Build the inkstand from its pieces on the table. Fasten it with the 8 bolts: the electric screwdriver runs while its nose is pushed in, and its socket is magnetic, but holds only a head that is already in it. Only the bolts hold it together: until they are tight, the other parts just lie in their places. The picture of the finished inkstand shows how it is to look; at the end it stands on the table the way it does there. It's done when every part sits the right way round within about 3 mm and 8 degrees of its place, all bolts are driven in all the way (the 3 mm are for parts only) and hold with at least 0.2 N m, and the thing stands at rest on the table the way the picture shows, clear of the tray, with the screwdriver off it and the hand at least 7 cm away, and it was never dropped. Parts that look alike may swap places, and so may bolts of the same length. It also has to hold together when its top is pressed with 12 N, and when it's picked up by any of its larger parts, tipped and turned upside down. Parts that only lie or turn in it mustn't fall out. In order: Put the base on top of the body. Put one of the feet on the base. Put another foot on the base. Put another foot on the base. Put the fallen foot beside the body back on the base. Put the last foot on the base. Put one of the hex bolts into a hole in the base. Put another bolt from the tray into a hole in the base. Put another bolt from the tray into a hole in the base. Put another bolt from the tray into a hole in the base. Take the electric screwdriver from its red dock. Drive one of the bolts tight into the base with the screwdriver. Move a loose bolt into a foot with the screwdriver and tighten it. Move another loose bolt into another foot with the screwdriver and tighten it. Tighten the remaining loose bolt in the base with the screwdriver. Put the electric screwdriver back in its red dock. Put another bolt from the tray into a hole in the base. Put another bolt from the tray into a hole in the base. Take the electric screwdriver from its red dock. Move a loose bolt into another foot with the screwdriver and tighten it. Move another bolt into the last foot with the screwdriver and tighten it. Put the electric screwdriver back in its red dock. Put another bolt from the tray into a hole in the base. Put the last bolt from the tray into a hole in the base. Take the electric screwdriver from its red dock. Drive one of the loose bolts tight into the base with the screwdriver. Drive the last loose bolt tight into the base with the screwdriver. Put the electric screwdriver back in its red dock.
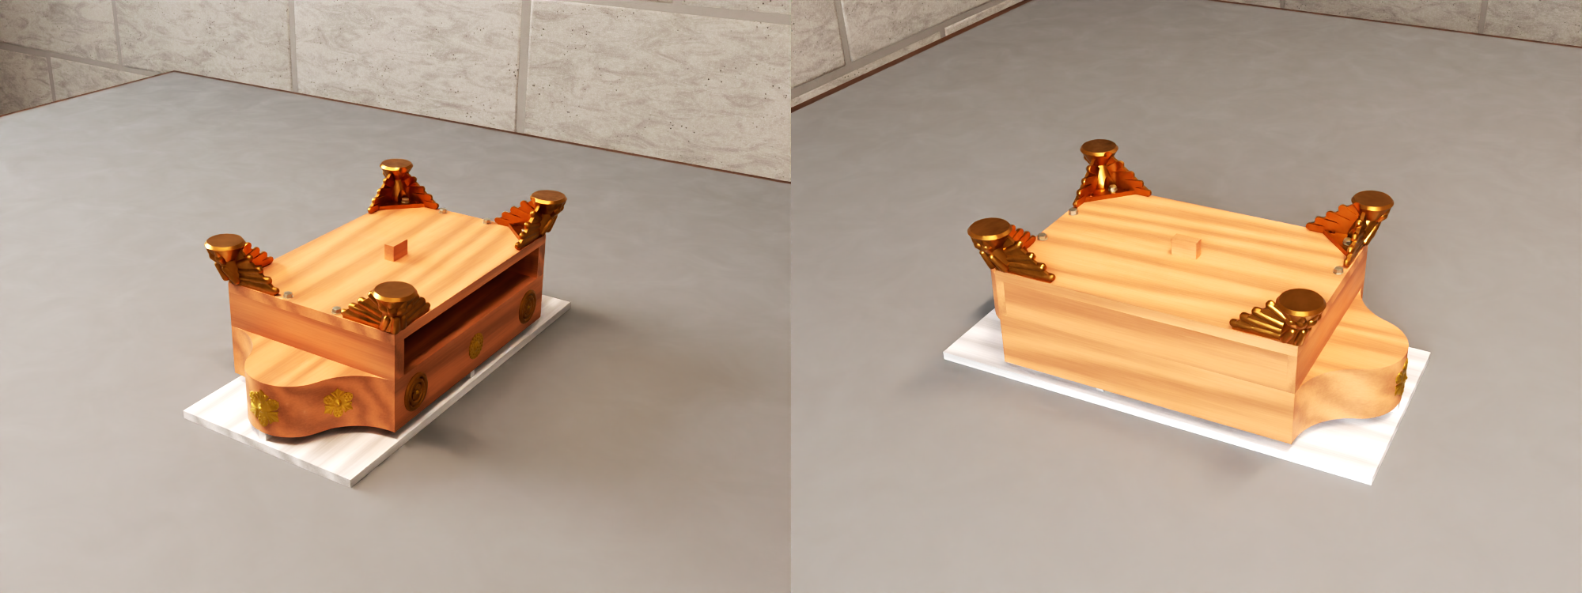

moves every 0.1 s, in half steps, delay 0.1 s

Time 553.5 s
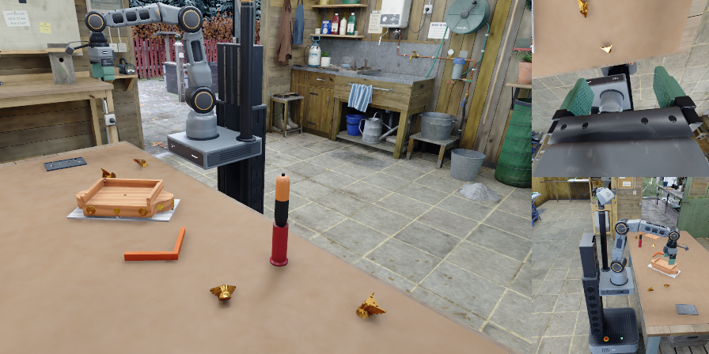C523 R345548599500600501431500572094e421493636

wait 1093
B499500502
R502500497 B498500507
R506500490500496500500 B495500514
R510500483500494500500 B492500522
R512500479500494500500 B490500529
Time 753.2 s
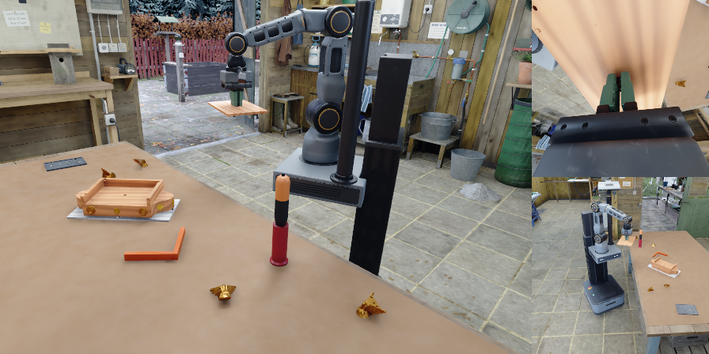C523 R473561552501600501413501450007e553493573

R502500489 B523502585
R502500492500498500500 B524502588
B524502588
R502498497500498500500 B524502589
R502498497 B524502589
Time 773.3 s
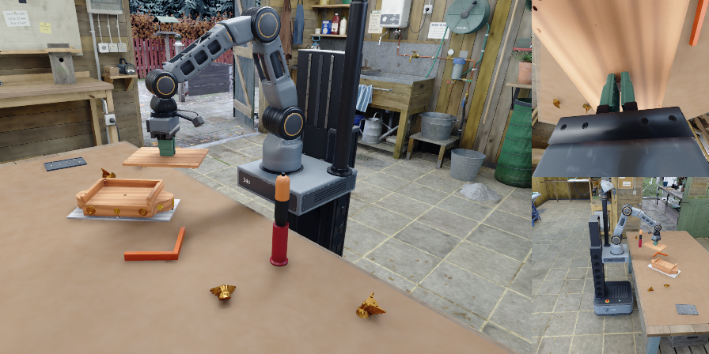C523 R425587494500600501496501400007e490499533

R398542534499498502500
R398542534499498502500
R402544532
R410544530502496501500
R423542526
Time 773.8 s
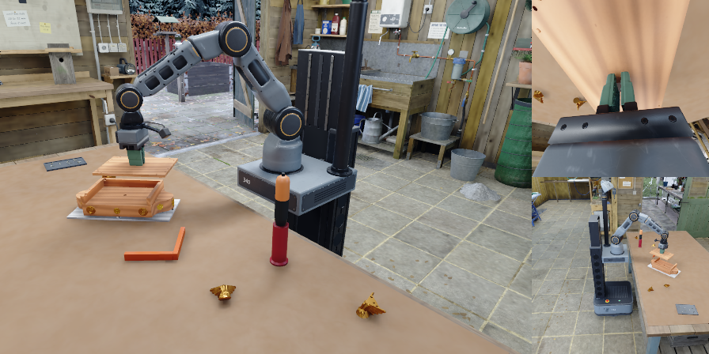C523 R400599503501600501498501400007e470510530

R441542521
R461540514
R480536506499498502500
R492532502
R497526501
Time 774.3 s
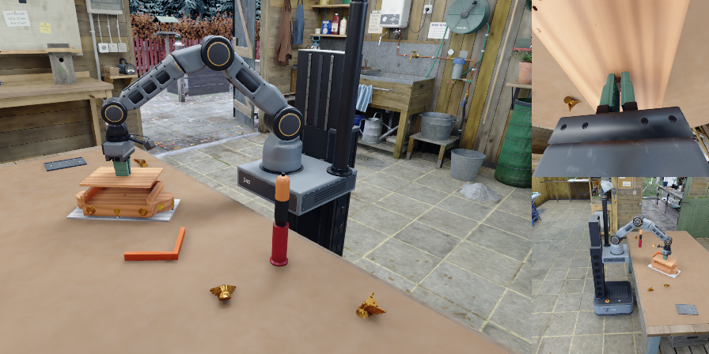C523 R391609506500600501500501400007e461518530

R500520500
R501514498
hold
R500502500
hold
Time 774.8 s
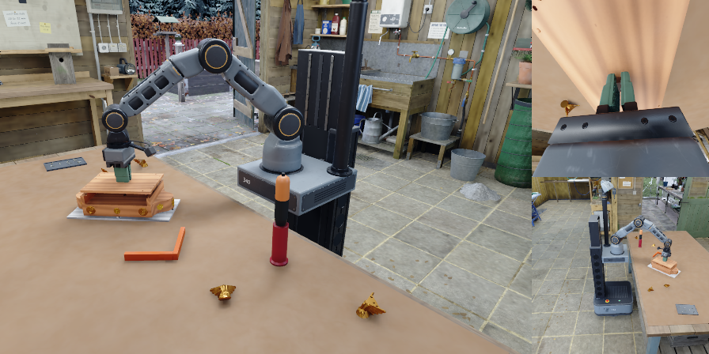C523 R391612506500600501500501400007e460519530

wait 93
R499504497
R499508495499502502500
R497508493
hold
R500502500
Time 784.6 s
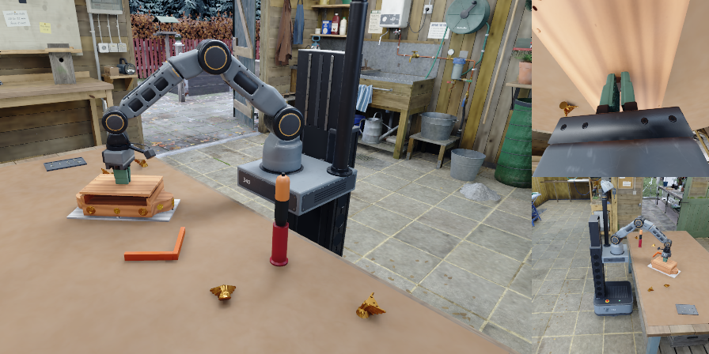C523 R390614505499600500499500400007e459520529

R501502498
hold
R501500498
R502500501
R502500504
hold
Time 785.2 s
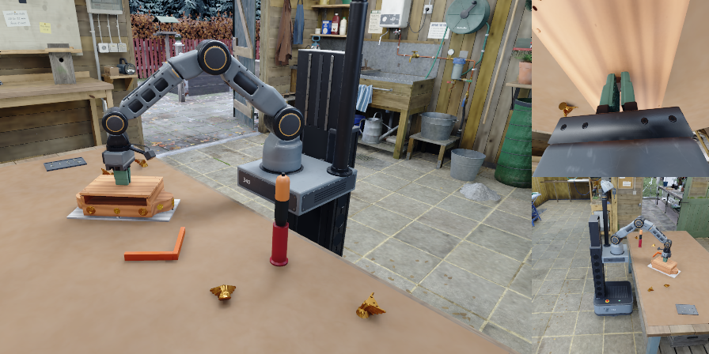C523 R391614505499600500499500400007e459520529

R498500503
hold
R496500500
hold
R498502496
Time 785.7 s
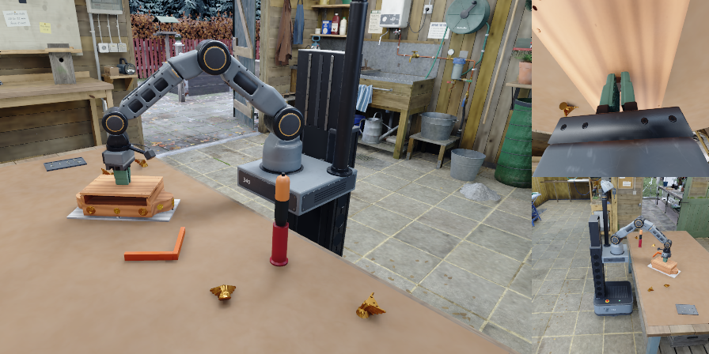C523 R390614505499600500499500400007e459520529

R500502496
R502502497
R505502496
R505502499
R506502501
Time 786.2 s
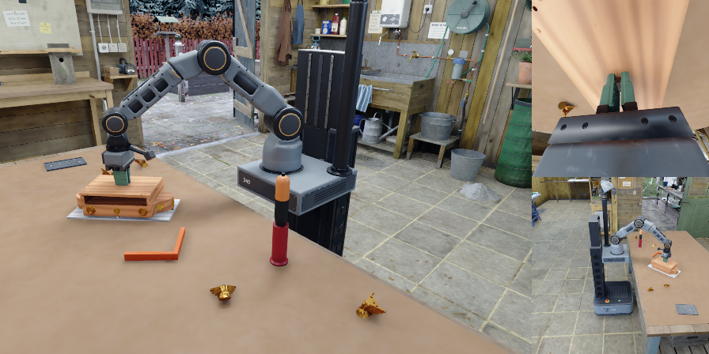C523 R390615505498600500499500400007e459520529

R505502503
R501502503
R500502504
R498502503
R496502500
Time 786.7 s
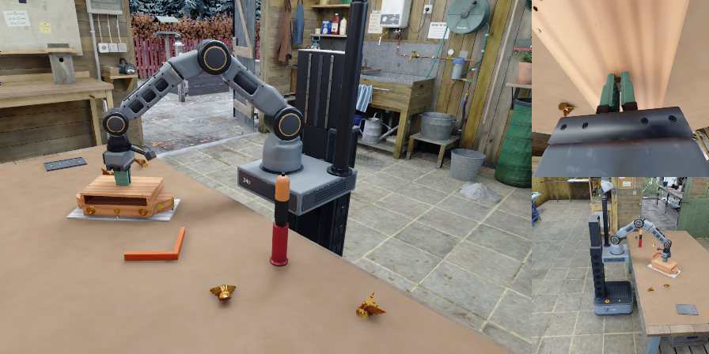C523 R390615505499600500499500400007e459520529

R497500498500500500500
R498500496
R498500496
R499500497
R501502498
R500504500
R500504500
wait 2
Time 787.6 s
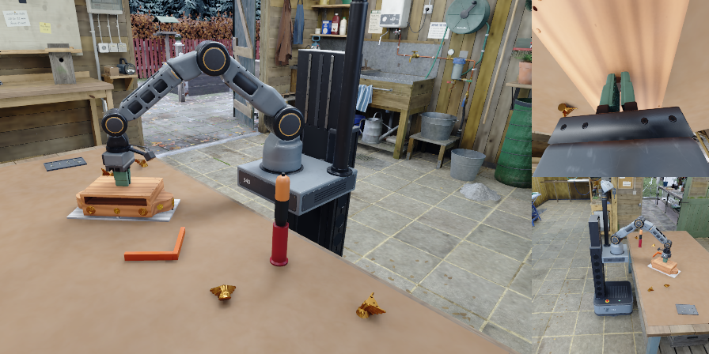C523 R390615505500600500499500400007e458521529

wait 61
R500506500500500500519
hold
hold
hold
hold
hold
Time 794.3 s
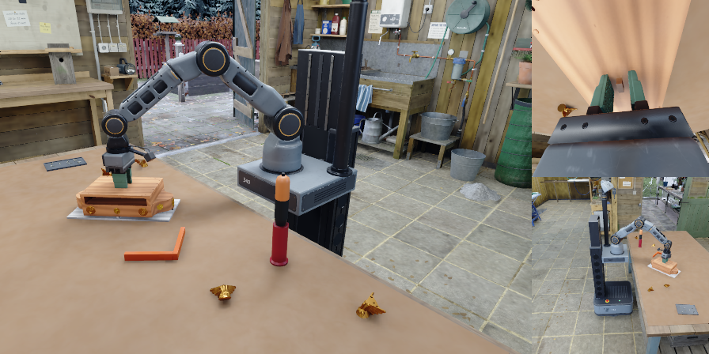C523 R390616505500600500499500400026e458521529

R500500500
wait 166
R500496500
R500490500
R498480496497504501500
R494472494493508503500
R488464488487516506500
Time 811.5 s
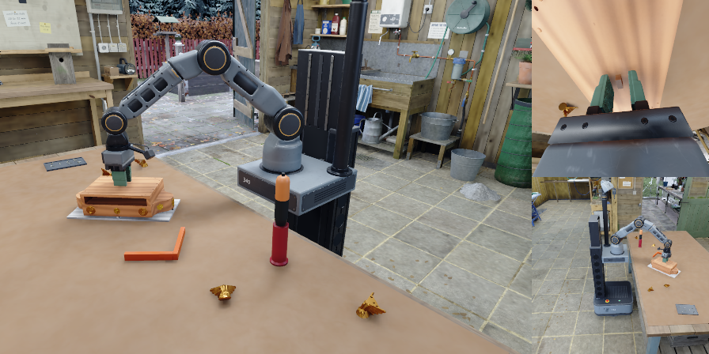C523 R390612504499600498496498400026e459519530

R483460485479524508500
R472458481470534510500
R462460477465542512500
R454460479462548512500
R451460485461552511500
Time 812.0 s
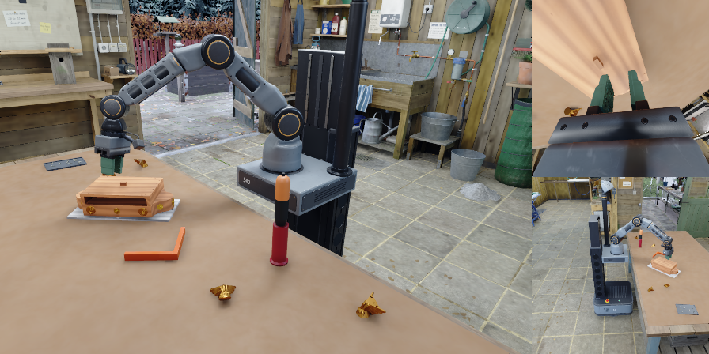C523 R382602499485596475467471410026e462516533

R447456491459554510500
R444456499461554511500
R444456508462554510500
R446460516463554508500
R446464524462554505500
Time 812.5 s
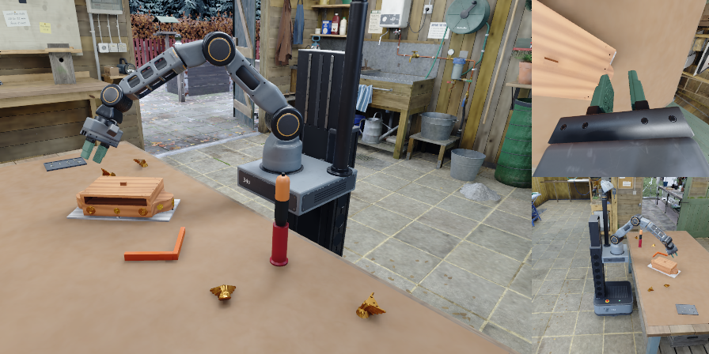C523 R368591500460581457435442451026e462514537

R447468529462556505503
R450474537463556503500
R453480547464556502500
R455488555465558500497
R459496560466558498500
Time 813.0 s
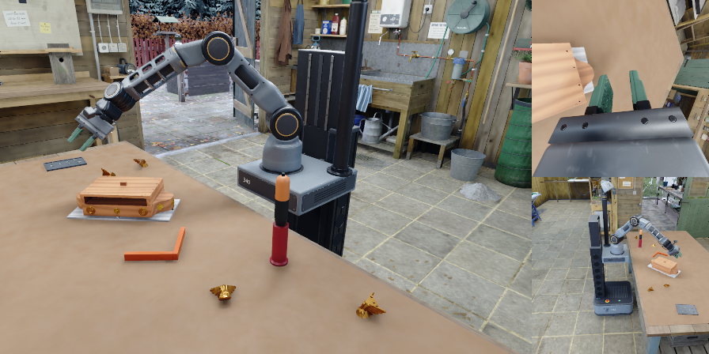C523 R355585510436565459426434509029e462514541

R464504564467558497500
R467510571467558497505
R472518574468558495500
R477528577467558492500
R485538580468558490500
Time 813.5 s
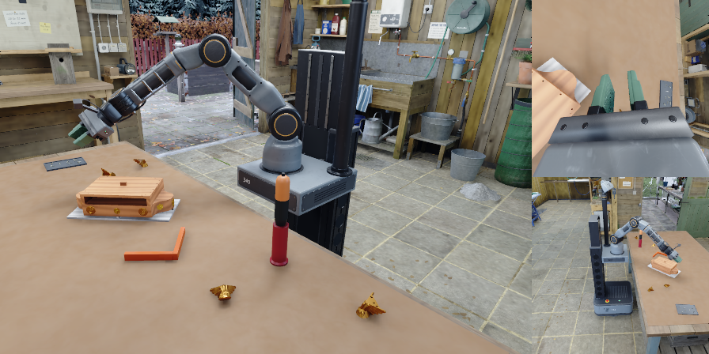C523 R347589528423559478442448563024e459517545

R490542583469558489500
R497548582469558489500
R502554583472560488500
R508562580472560488500
R515566577472558488500
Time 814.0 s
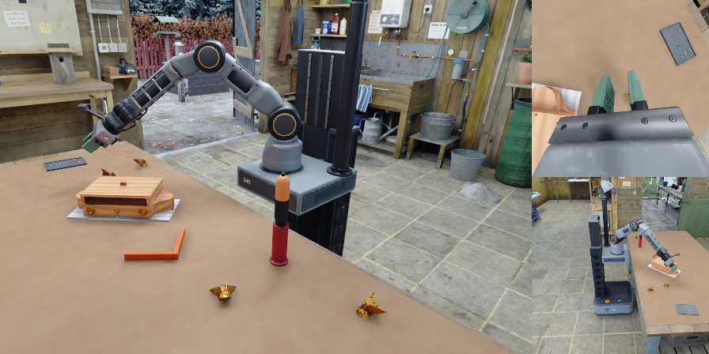C523 R346602549424565503482474595024e454522549

R520570568475554487500
R522568557479548488500
R518562544483538490500
R514556532488528493500
R508544519493516496500
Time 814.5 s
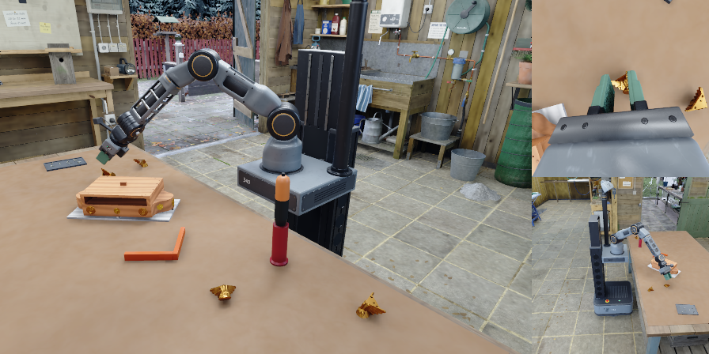C523 R350619563435574518518492598024e449529552

R505534508
R503524502500502500500
R501516498
R499508497
R500502500
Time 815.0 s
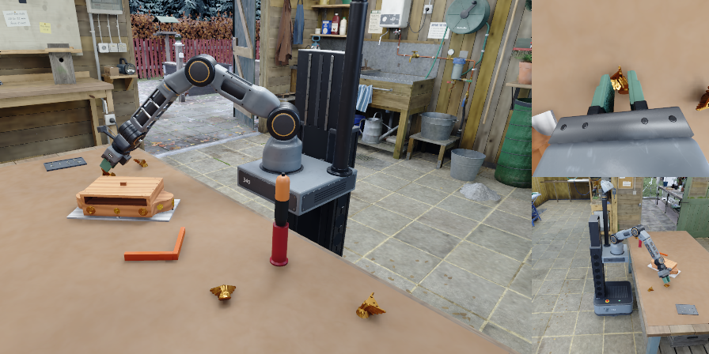C523 R351625564436574520521493597024e447532552

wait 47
R500500500500500500503
R500502500
R497506501500500500493
R493510503
R491514504500500500487
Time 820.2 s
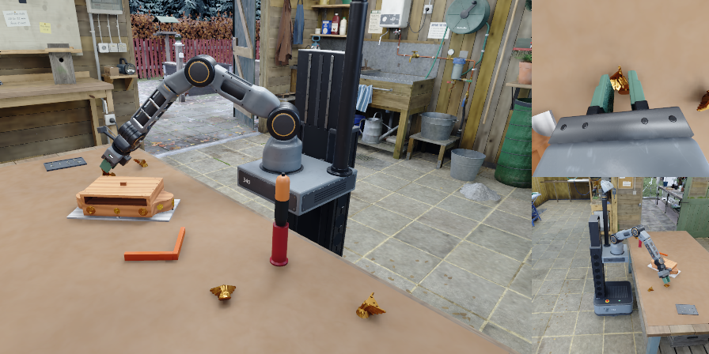C523 R351625564436574520521493597027e447533552

R491516504
R491514504
R491508504
R495506501
hold
